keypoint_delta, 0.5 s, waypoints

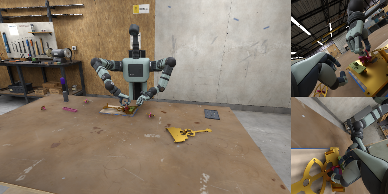R -153 482 1128, 12 98 -13, 95 -8 30, 8, tips 15 25 91, 15 53 92, 6 37 62, -9 34 56. L -63 474 1107, -50 75 -43, 26 60 76, 8, tips 15 -25 91, 15 -54 92, 5 -36 62, -8 -34 55. Base. Camera 526, 0 34 94, 100 0 0

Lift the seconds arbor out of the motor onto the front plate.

R500500500507499502492500498t500505500i501492500m500500499r500500499 L500500500501503503499497497t500501500i501501500m500500500r500500500 B500500500
